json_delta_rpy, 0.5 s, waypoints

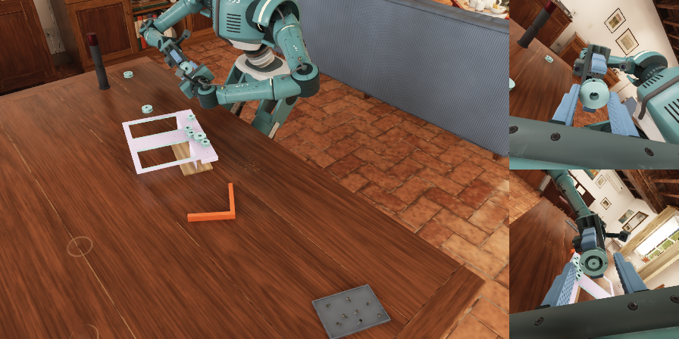R 364 76 977, 26 97 0, 54 -15 83, 55. L 370 104 976, -26 -97 1, -81 22 55, 40. Base. Camera 1014 1185 1554, -52 -57 -64, -76 65 2

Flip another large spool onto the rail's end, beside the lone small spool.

{"right": {"position": {"x": -10.9, "y": -165.8, "z": -24.3}, "rotation": {"roll": -32.2, "pitch": 10.1, "yaw": -3.5}}, "left": {"position": {"x": 19.8, "y": 21.3, "z": -34.0}, "rotation": {"roll": 28.4, "pitch": -14.7, "yaw": -6.0}, "grip": 0.34}, "base": {"forward": 0.0, "left": 0.2, "turn_left": 0.0}}
